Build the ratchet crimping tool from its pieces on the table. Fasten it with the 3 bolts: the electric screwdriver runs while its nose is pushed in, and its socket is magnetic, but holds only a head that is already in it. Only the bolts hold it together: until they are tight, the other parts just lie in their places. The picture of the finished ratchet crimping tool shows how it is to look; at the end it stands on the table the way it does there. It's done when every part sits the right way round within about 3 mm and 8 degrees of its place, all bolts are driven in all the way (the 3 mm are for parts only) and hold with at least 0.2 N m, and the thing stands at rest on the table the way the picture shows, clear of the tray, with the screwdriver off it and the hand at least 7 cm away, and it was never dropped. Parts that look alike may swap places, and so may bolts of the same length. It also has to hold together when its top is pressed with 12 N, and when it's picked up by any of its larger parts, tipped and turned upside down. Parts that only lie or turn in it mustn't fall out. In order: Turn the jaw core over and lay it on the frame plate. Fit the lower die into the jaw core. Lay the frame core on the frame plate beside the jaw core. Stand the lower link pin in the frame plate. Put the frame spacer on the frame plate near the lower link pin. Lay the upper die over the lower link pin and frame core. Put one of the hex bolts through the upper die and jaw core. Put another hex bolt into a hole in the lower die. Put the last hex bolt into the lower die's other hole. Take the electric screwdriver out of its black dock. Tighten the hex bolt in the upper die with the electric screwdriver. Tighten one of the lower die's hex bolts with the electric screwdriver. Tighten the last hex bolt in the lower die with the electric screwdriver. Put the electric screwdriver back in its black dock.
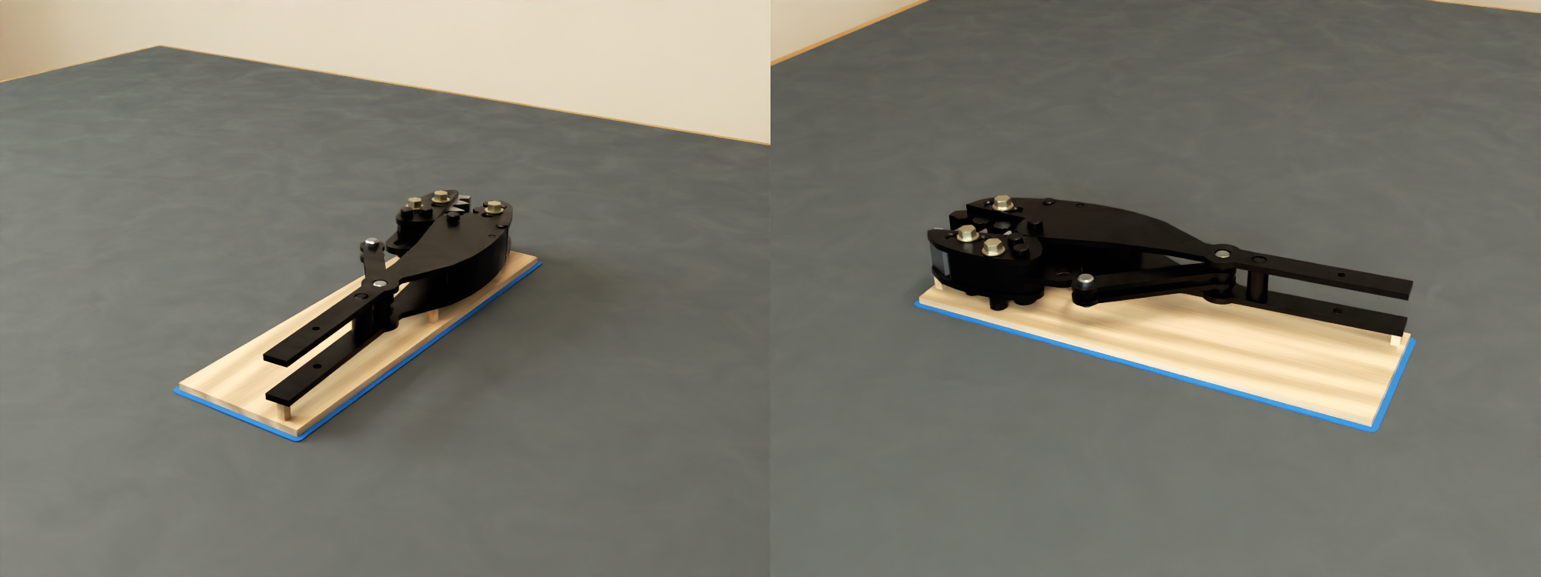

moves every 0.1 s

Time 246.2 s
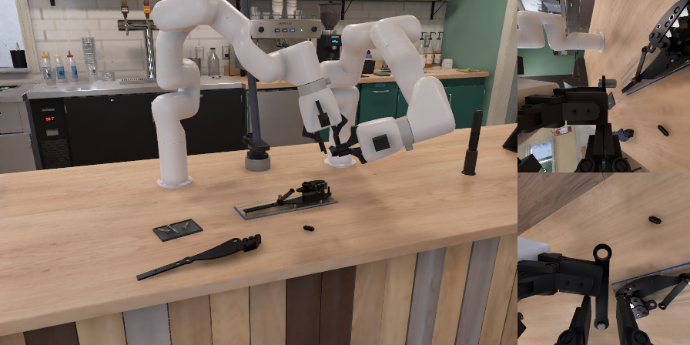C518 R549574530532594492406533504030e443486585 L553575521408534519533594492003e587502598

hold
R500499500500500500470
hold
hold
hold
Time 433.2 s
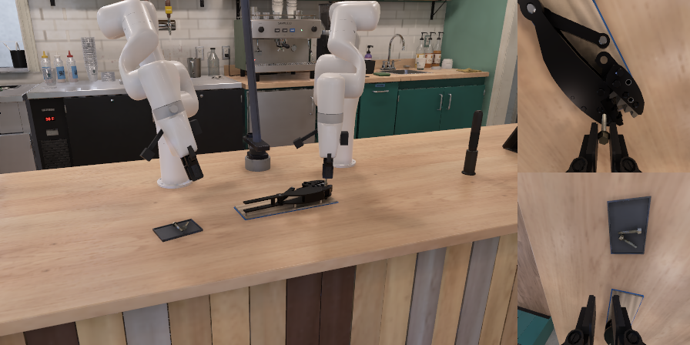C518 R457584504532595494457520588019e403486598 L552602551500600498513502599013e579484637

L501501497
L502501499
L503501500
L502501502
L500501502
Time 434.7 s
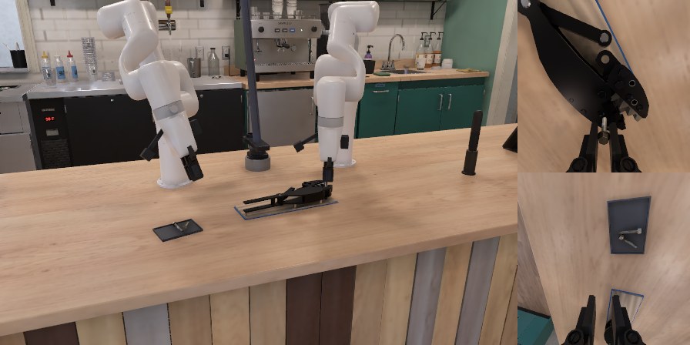C518 R457584504532595494457520588019e403486598 L552604551499600498513502599013e577484635

L501506500
L501506500
L500505500
L500506500
L500506500
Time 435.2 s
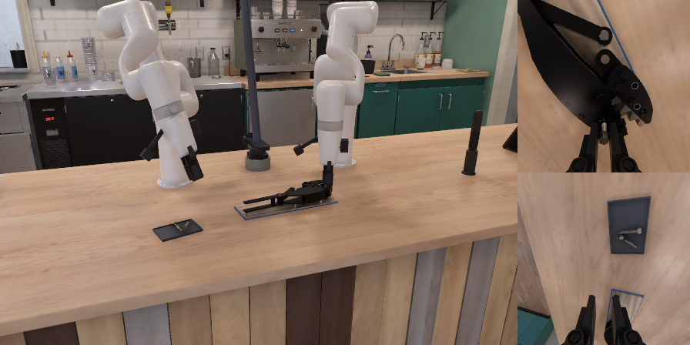C518 R457584504532595494457520588019e403486598 L552607551500600498513502599013e576484633

L500505500
L500504500
hold
hold
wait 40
L500500500500500500514
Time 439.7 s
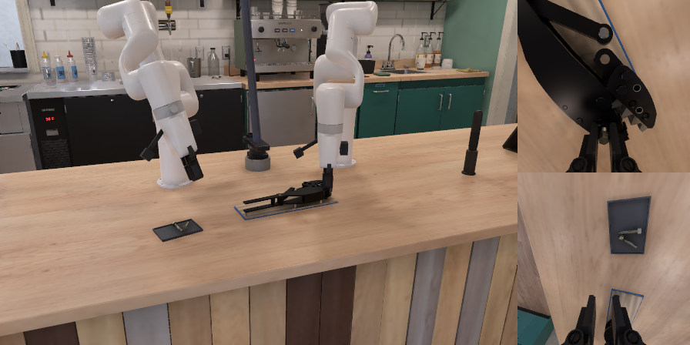C518 R457584504532595494457520588019e403486598 L552609551500600498513502599013e575485632

L500500500500500500508
hold
hold
hold
hold
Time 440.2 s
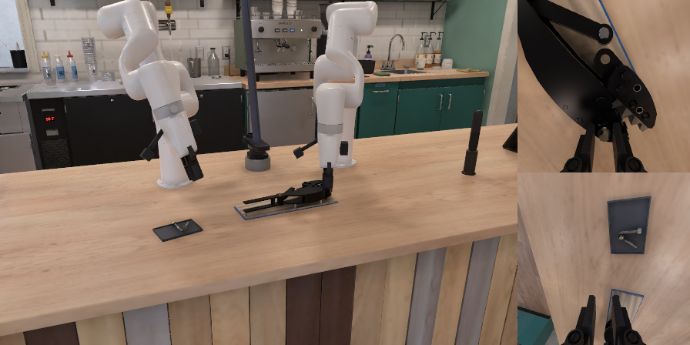C518 R457584504532595494457520588019e403486598 L552609551500600498513502599021e575485632

hold
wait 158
R500501500500498501500 L500498500
R499503501499496502493 L500495500
R497508502498492503500 L501490500
R496512502497487505500 L501485499500500501509
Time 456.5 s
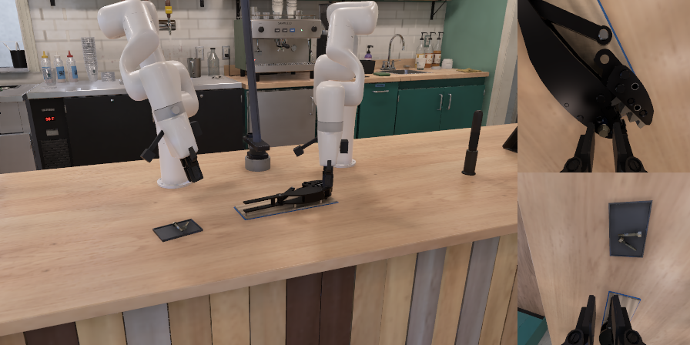C518 R456586504530595494451520585018e404486597 L552607551500600498513502599021e576484634

R495515503496484506504 L502481496501500505500
R493516503496483506500 L503479492503501509500
R493515503496483506500 L506478488504501513500
R494515504496483507500 L508477486504501516500
R494516504497483507500 L510478485504501517500
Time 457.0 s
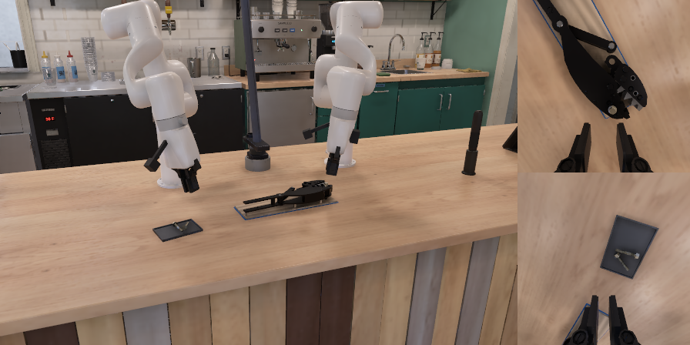C518 R453594506520598495425518563012e407485594 L555595546481598502514501599031e580484636

R495515503498482507500 L508479485504501518500
R495516504498483507500 L507480484504501518500
R495516504498483506500 L508481484504501518500
R495517504499482506500 L508481483504501518500
R495516502499482506500 L509484484504501518500
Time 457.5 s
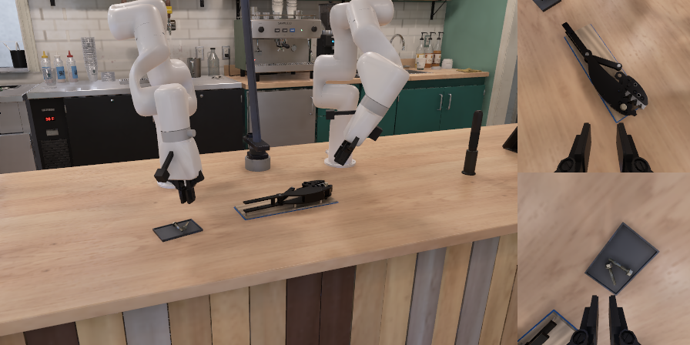C518 R450603507509600497406510534012e413484590 L559584538450586508516500599030e579485628

R495516503499483506500 L508485485504502518500
R494515503500484506500 L509485486504501518500
R496511502500487505500 L507486487504501518500
R497507501500491503500 L509487486503501519500
R498504500 L509488485503501519500
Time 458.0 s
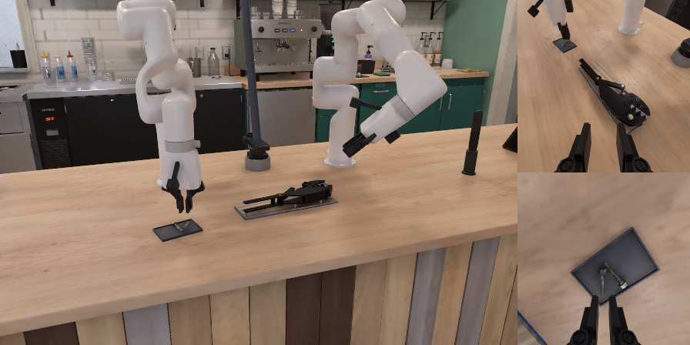C518 R448609508501600498400501507012e421484586 L563575530425564514519501598030e580491613

R500502500500498501500 L511490485504501518500
L510491486504501518500e510523466
R501500500500500500500 L508492486504500517500
L506494489503500514500
L505497492502500509500
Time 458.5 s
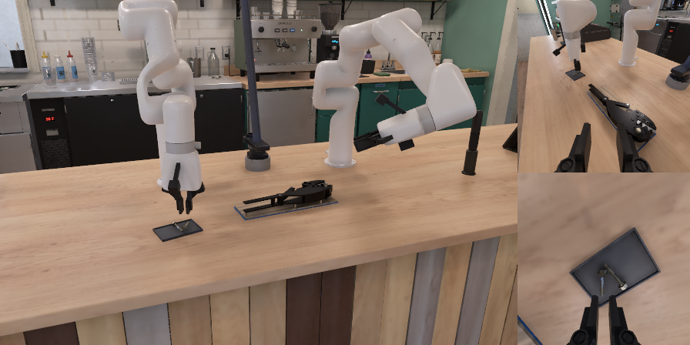C518 R448610508500600498400500506012e422484586 L568570522409539518520502598030e586502598

L503499496501500505500
hold
L500500500
hold
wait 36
R500501500
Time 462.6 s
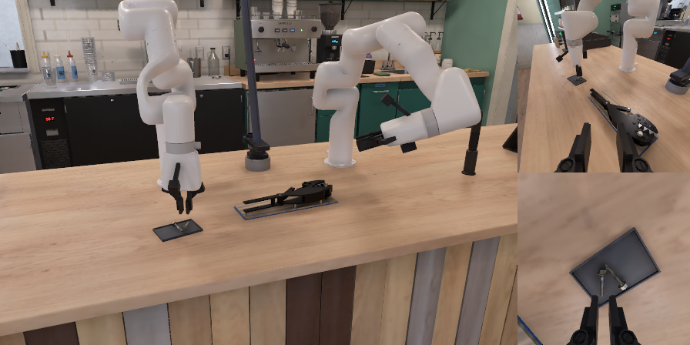C518 R448610508500600498400500506012e422484586 L569569521408534518520502598030e588504596

R500504501500501500500
R501508501
R503514502500501500500
R503517501
R501516501
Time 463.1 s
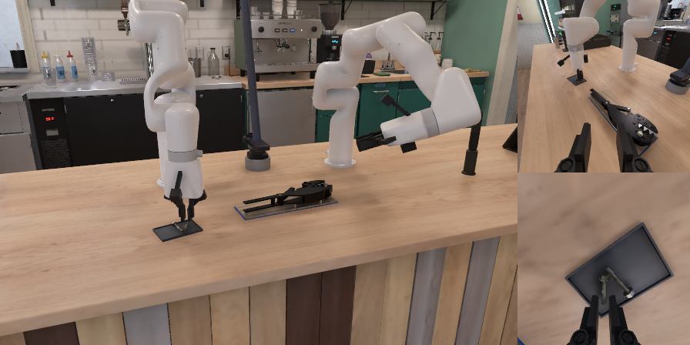C518 R449616509500600498400500507012e430484583 L569569521408534518520502598030e588504596

R499511500
R498508501
R499504501
hold
R500502500499500500494
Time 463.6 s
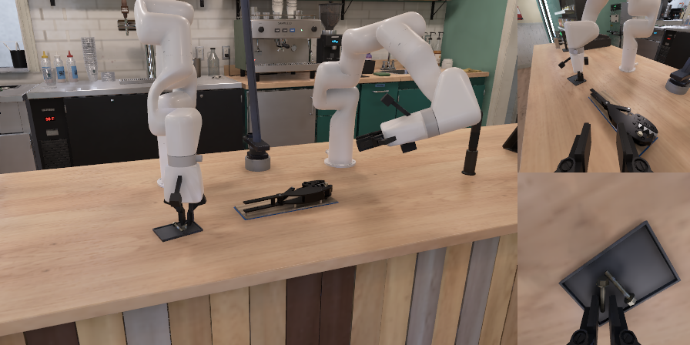C518 R448619509500600497400500507012e435485581 L569569521408534518520502598030e588504596

R500501500500500500494
R500501500500500500494
R500502501500500500491
R500501501
hold
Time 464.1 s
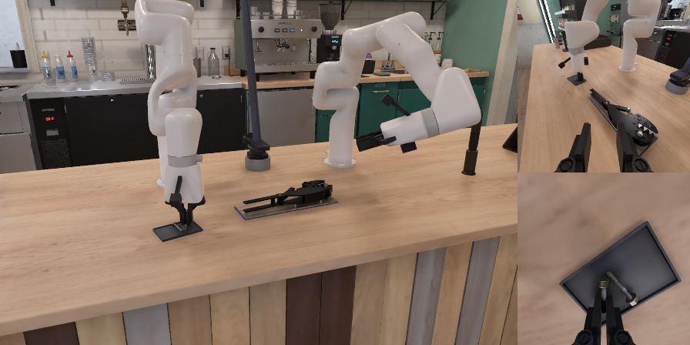C518 R449619509500600497400500507005e435485581 L569569521408534518520502598030e588504596

hold
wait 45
R500500500
R500497500 L500501500501500500500
R500492499
R500486498 L499501501501501500500
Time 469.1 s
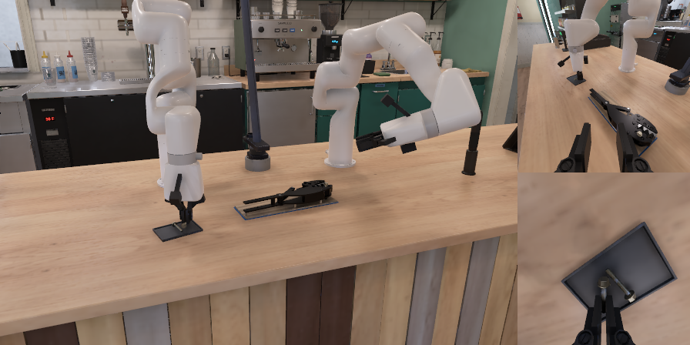C518 R449617509500600497400500507005e433485582 L569570521408534518520501598030e588504596

R501482499
R504481500500499500500
R511479501500495499500e469499509
R522478504500491498500
R531478506499487497500 L500500500
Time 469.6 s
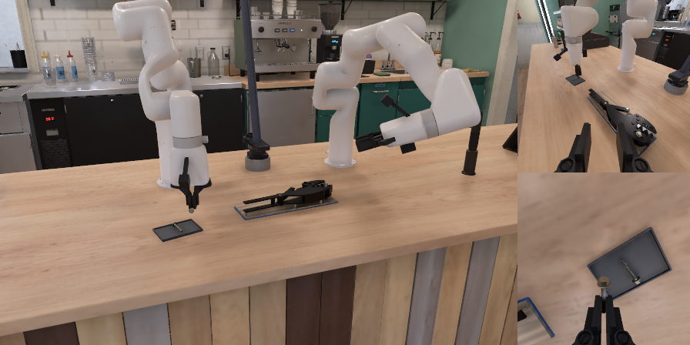C518 R456606510503600497400503498005e417484587 L568570522408534519521501598030e588504595

R539479508499484497500
R541479508499483497500
R543480508499482496500
R543480507498482496500
R541480505498483496500
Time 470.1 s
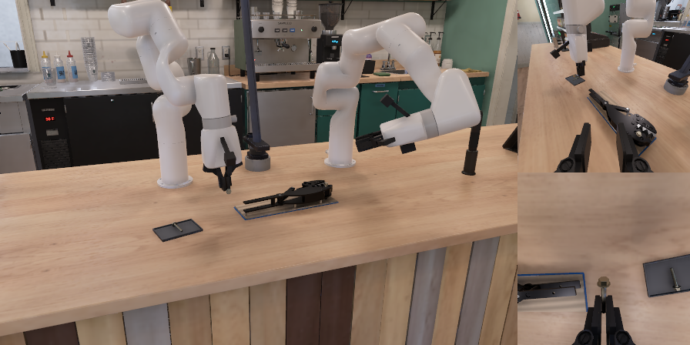C518 R478595514510599496407508465005e413484588 L568570522408534519521501598030e588505595

R541481505498483496500e503500495
R542482506497483496500
R542484507497483497500
R545484506497482496500
R543485505496483496500
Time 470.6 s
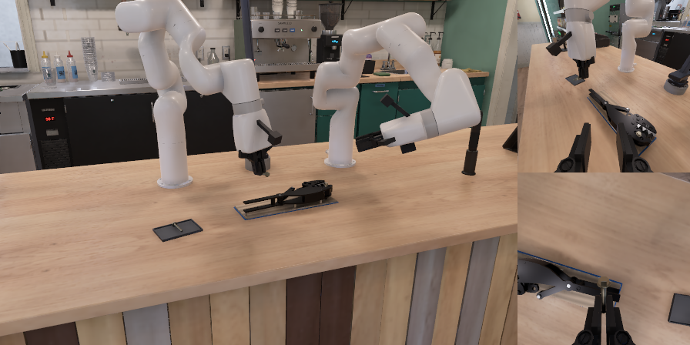C518 R502585518519598495424511436005e418484586 L568570522408534519521501598030e588504595

R542485505496483496500
R542485506496483497500
R542487505495484497500
R543489506495483496500
R541490508495483496500
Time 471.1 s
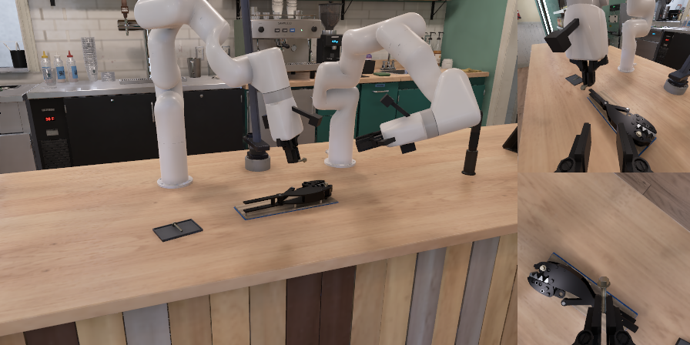C518 R523579521525597494446509416005e431484588 L568570522408534519521501598030e588504595

R540490508495484496500
R540491508494484497500
R537494507494485497500
R532496507495488497500e523505508
R524498504497491498500
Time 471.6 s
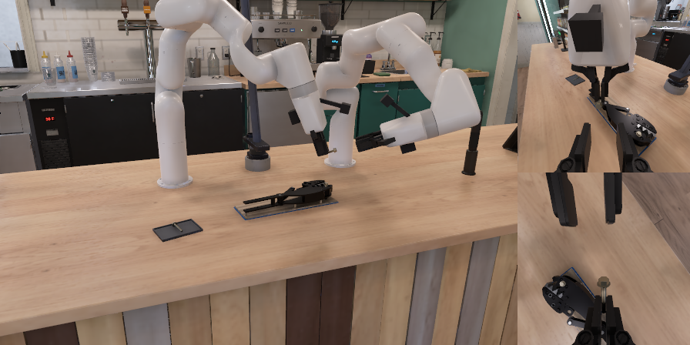C518 R544575526533594493474502403005e444486591 L568570522408534519521501598030e588504595

R516498502498494499500
R508500500499497499500
hold
hold
hold
hold
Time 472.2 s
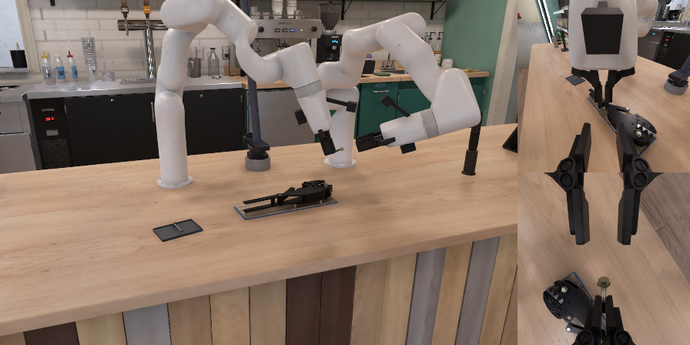C518 R548574526534594493478501402005e448487592 L568570522408534519521501598030e588504595

hold
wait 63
L497501500
L493503501
L487505502
L484506503
